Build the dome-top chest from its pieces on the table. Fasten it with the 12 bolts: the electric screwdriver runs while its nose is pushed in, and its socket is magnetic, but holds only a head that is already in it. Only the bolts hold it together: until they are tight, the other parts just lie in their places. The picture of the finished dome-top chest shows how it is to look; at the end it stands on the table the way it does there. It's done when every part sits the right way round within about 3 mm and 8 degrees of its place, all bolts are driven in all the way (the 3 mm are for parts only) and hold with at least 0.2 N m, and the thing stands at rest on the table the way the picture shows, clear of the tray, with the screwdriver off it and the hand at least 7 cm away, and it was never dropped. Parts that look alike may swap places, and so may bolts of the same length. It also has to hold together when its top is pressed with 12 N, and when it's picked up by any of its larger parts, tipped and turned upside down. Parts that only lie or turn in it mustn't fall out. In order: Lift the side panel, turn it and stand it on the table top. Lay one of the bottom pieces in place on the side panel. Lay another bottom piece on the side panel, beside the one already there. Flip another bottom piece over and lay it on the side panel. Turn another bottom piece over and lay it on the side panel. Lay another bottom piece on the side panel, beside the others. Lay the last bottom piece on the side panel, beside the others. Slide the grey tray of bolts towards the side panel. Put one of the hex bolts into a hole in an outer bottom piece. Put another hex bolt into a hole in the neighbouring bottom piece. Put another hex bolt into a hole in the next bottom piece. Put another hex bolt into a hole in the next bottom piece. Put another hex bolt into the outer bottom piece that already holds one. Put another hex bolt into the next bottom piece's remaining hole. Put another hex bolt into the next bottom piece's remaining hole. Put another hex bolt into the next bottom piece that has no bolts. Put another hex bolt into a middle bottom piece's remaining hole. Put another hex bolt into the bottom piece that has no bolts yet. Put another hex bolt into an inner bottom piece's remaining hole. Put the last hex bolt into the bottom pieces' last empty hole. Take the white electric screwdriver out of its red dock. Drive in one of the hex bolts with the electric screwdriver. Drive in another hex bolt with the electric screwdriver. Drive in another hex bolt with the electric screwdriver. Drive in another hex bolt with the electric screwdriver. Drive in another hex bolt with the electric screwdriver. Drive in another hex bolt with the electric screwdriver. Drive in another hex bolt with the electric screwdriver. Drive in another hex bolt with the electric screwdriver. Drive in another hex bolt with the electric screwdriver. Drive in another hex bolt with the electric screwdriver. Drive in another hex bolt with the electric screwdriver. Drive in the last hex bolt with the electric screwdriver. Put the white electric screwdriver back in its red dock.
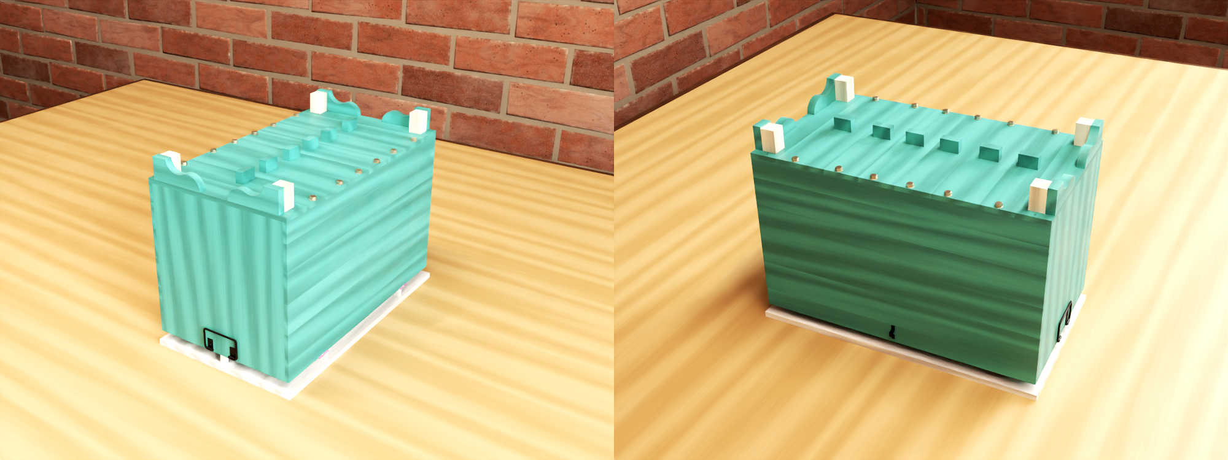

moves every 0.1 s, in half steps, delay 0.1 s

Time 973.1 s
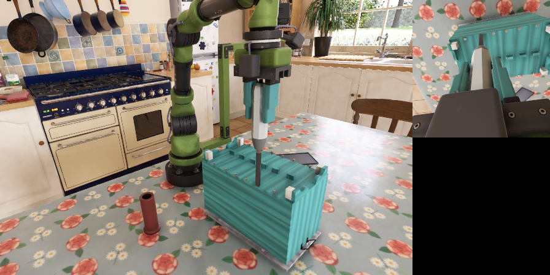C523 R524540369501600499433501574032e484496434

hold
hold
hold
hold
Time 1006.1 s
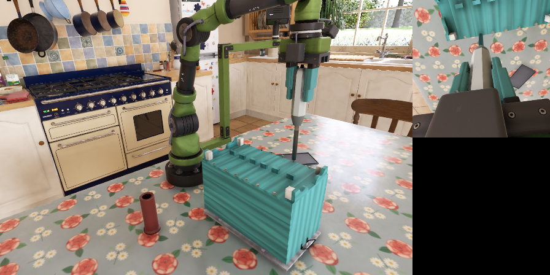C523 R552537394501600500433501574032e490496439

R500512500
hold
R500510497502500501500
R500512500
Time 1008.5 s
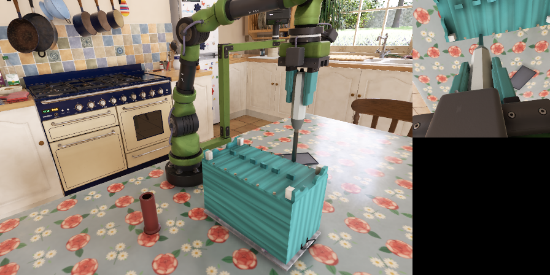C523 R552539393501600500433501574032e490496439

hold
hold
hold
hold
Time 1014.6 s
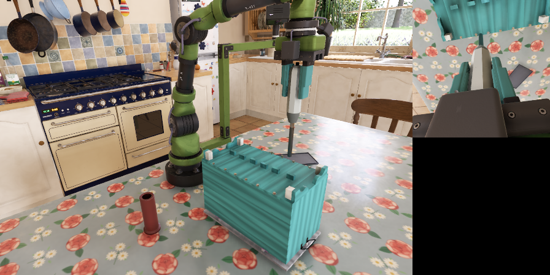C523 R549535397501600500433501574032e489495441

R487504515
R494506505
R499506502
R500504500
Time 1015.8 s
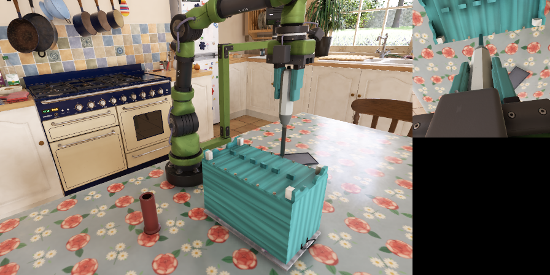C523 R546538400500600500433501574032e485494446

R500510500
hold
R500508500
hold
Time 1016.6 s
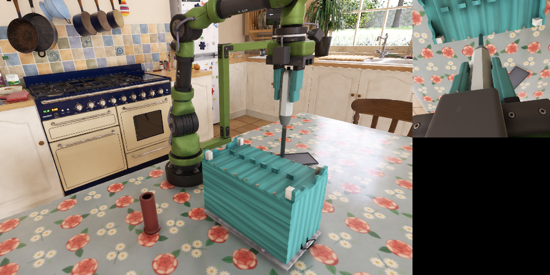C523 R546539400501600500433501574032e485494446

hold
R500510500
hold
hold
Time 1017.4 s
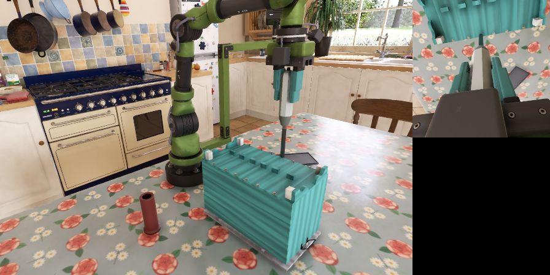C523 R546539400501600500433501574032e485494446

hold
R500508500
R500510500
hold
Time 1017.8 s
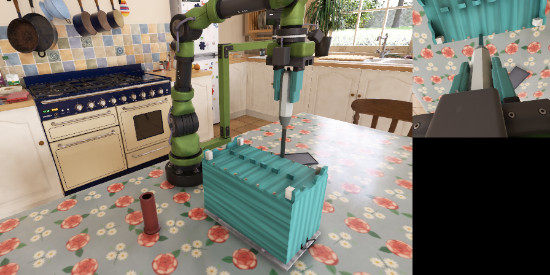C523 R546539400501600500433501574032e485494446

hold
hold
hold
hold
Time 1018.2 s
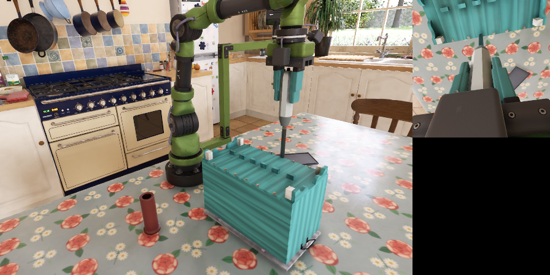C523 R546539400501600500433501574032e485494446

hold
hold
hold
hold
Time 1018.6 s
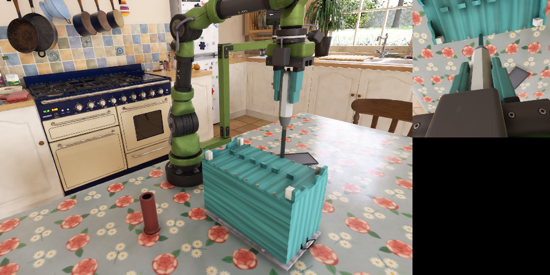C523 R546539400501600500433501574032e485494446

hold
R500508500
hold
hold
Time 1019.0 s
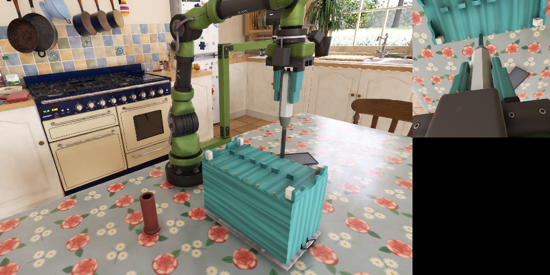C523 R546539400501600500433501574032e485494446

hold
hold
hold
hold
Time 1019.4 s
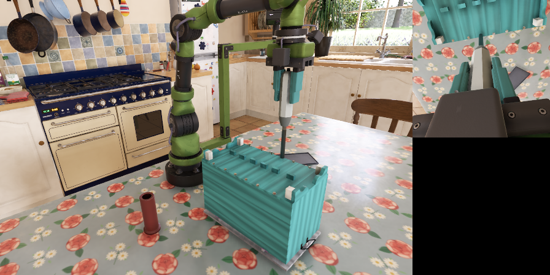C523 R546539400501600500433501574032e485494447

hold
hold
R500508500
hold
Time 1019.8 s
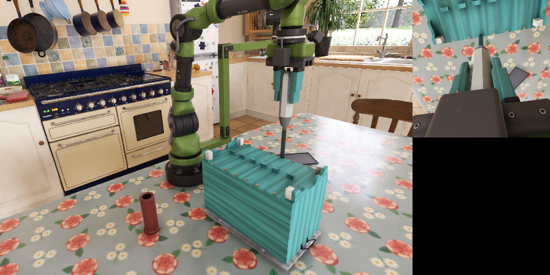C523 R546539400501600500433501574032e485494446

hold
hold
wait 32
R500496500
R500484500
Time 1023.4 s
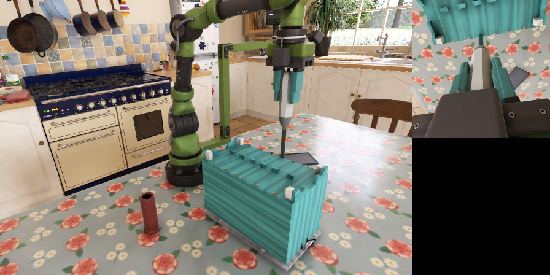C523 R546540400501600500433501574032e485494446

R492478511
R477476528
R474486533
R480498527
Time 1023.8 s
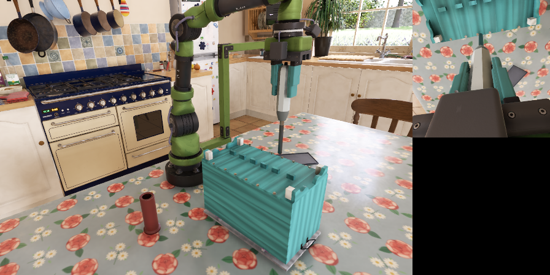C523 R544536402501600500433501574032e484493449

R488504516
R495506506
R497504500
R498504499
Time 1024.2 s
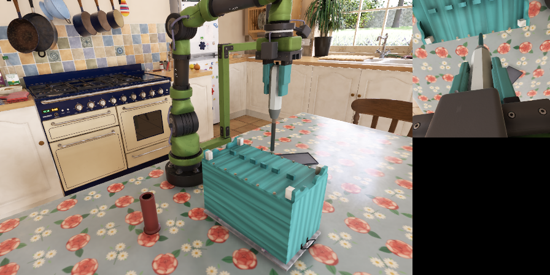C523 R541536406501600500433501574032e481493454

R500504500
R500504500
R500508500
R498510499
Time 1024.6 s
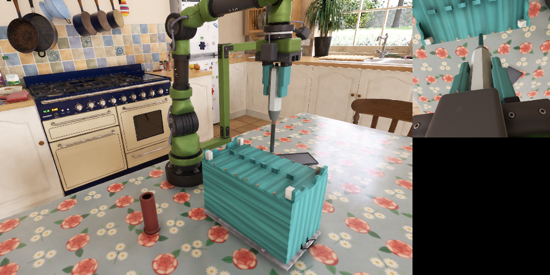C523 R541537406501600500433501574032e481493454

R498512499
R500512500
R500510500
hold
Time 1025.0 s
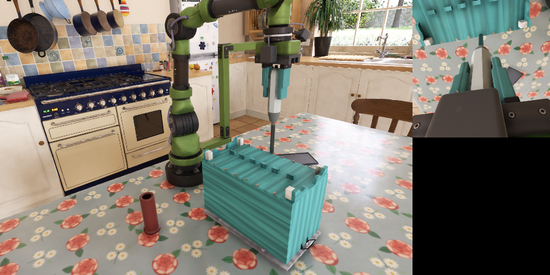C523 R541538406501600500433501574032e481492454

hold
R500508500
hold
hold
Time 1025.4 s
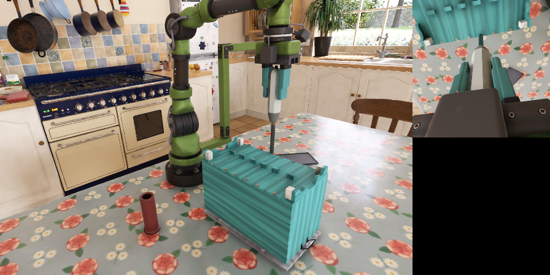C523 R541538406501600500433501574032e480492454

hold
R500508500
hold
R501508498
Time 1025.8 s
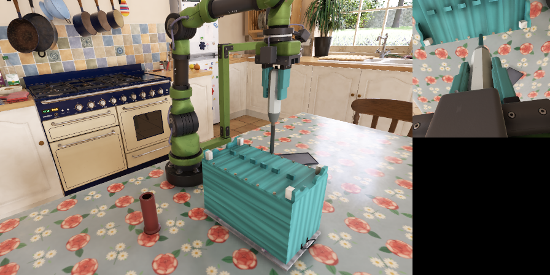C523 R541539406501600500433501574032e480492454

hold
R500508500
hold
hold
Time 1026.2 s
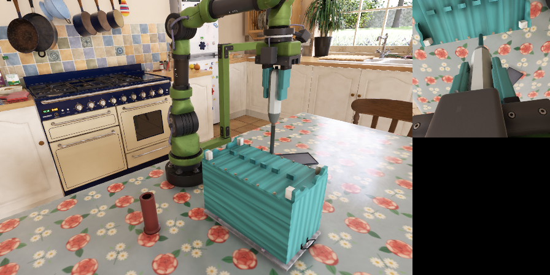C523 R541539406501600500433501574032e481492454

hold
R500508500
hold
hold
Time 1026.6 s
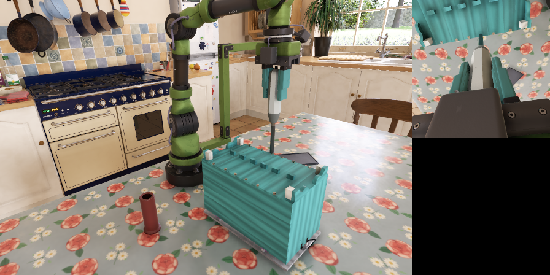C523 R541539406501600500433501574032e480492454

hold
R500508500
hold
R500508500
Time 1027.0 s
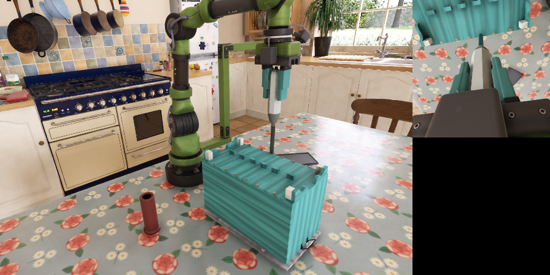C523 R541539406501600500433501574032e480492454

hold
R500508500
hold
R500508500
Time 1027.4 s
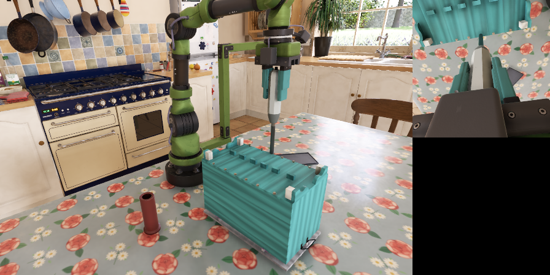C523 R541539406501600500433501574032e480492454

hold
R500508500
hold
hold
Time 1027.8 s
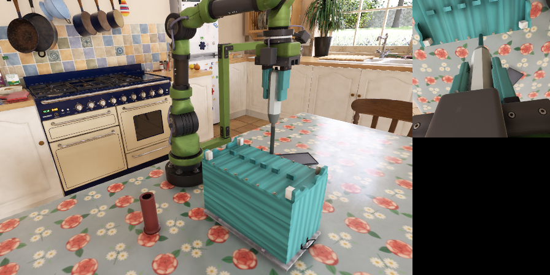C523 R541539406501600500433501574032e480492454

R500508500
hold
hold
hold
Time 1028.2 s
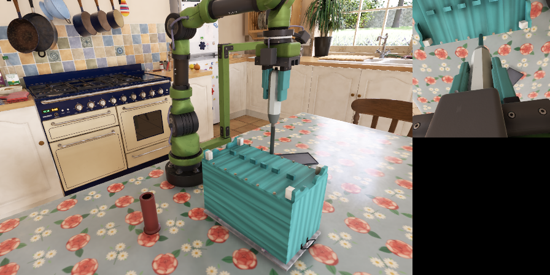C523 R541539406501600500433501574032e480492454

hold
hold
hold
hold
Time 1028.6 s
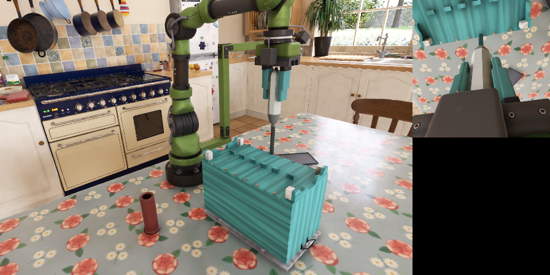C523 R541540406501600500433501574032e480492454

hold
hold
hold
hold
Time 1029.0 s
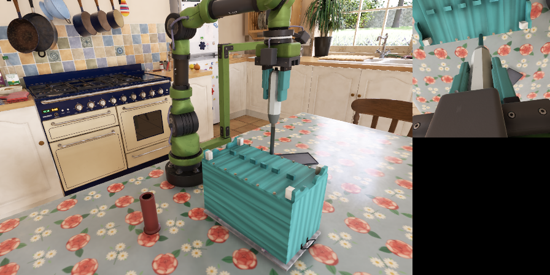C523 R541540406501600500432501574032e480492454

hold
hold
hold
hold
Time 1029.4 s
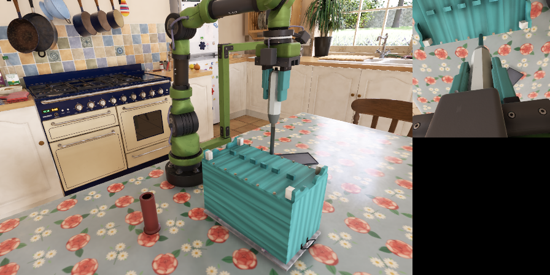C523 R541540406501600500433501574032e480492454

hold
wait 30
R500504500
R500492500
R499482502
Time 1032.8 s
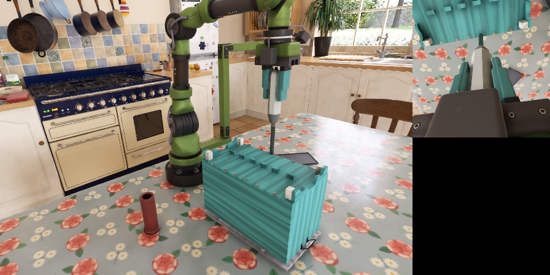C523 R541539406501600500433501574032e480492454

R488478516
R475476531
R475488531
R481500523
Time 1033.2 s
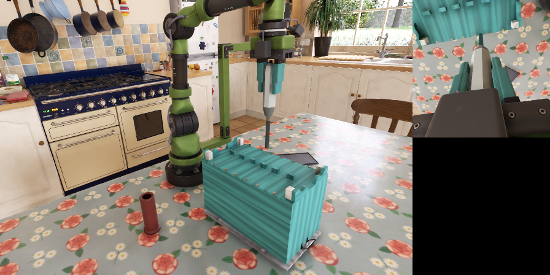C523 R537535410501600500433501574032e479492457

R489506512
R495506504
R500506500
hold
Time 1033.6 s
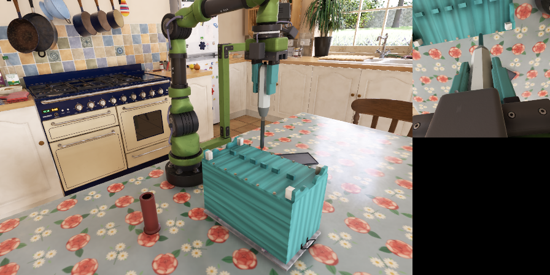C523 R535537412501600500433500574032e476492461

R500504500
R500506500
R500508500
R500510500
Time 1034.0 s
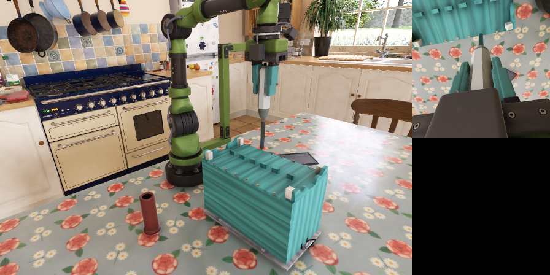C523 R535537412501600500433501574032e476492461

R500512500
R499512502
hold
hold
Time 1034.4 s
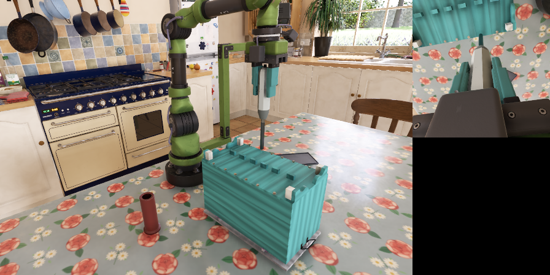C523 R535538412501600499433501574032e476492462

hold
hold
R500508500
hold
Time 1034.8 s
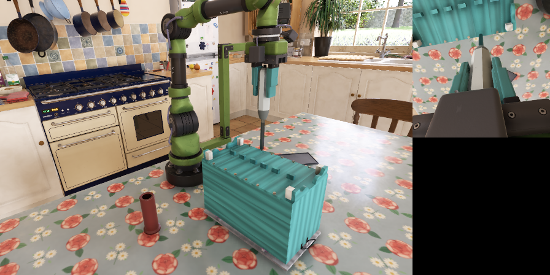C523 R535538412501600499433501574032e476492462

hold
hold
hold
hold
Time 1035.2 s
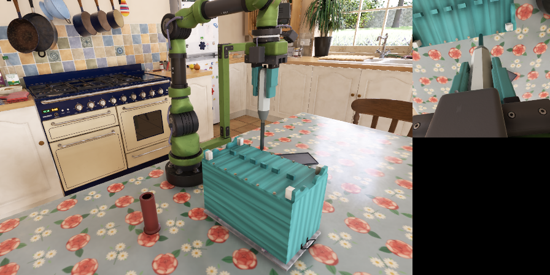C523 R535539412501600500433501574032e476492462

hold
hold
R500508500
hold
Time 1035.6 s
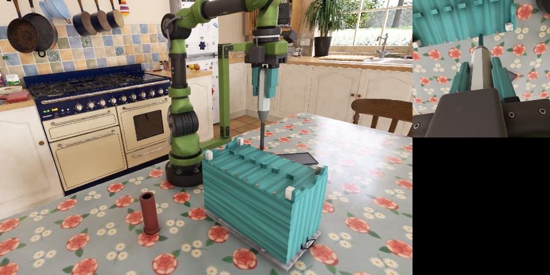C523 R535539412501600500433501574032e476492462

hold
hold
hold
R500508500
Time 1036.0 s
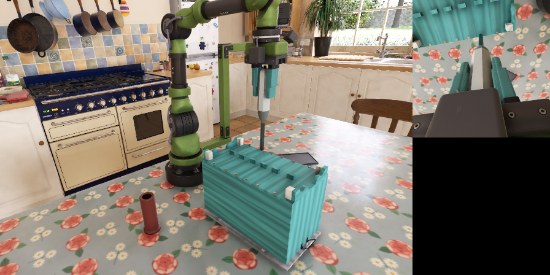C523 R535539412501600500433501574032e476492462

hold
hold
hold
R500508500
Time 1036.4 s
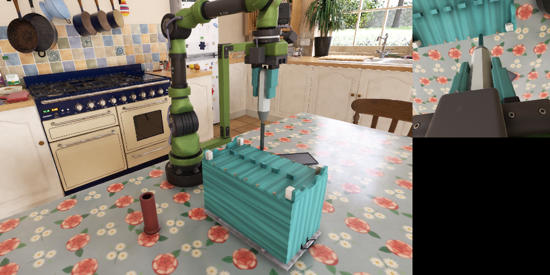C523 R535539412501600500433501574032e476492462

hold
hold
hold
hold
